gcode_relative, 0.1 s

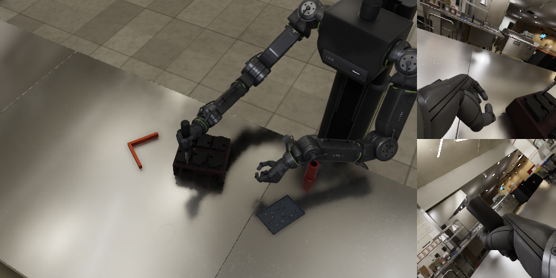R 792 -163 238, 64 76 6, 75 -64 14, 0, tips 30 55 85, 16 30 60, 5 29 60, -7 25 56, -18 24 55. L 624 12 108, 29 -80 -53, -89 -43 16, 3, tips 15 -28 90, 15 -50 92, 6 -37 62, -8 -34 55, -17 -33 50. Base. Camera 1361 515 1326, -45 -46 -76, -71 71 0

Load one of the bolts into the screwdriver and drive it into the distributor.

T2 G91 G1 X0.0 Y0.0 Z0.0 A0.0 B0.0 C0.0 S2.3
